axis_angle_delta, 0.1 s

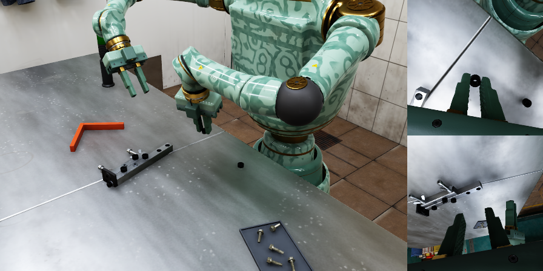R 471 -163 148, -2 66 -75, -100 -1 2, 30. L 374 8 72, -28 -13 -95, -44 90 0, 16. Base. Camera 951 760 613, -52 -68 -51, -79 61 0

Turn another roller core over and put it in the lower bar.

right position: -0.2 2.8 -0.5; rotation: 1.00 -0.04 -0.04 14.0; gripper: 3.0
left position: 1.6 0.6 1.1; rotation: -0.39 0.66 0.64 14.1; gripper: 1.1
base: 0.0 0.0 0.0
